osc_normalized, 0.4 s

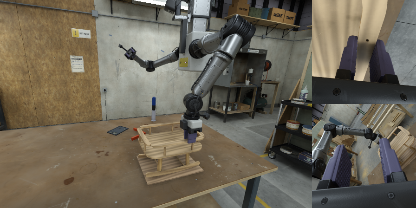R 516 -59 614, 1 100 0, 71 -1 -70, 42. L 238 611 197, -1 0 -100, -20 98 0, 21. Base. Camera 492 1196 519, -15 -96 -25, -99 15 3

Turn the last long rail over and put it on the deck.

[0.000, 0.000, 0.000, 0.000, 0.000, 0.000, 0.11, 0.002, -0.001, -0.003, 0.000, 0.000, 0.000, 0.15, 0.000, 0.000, 0.000]
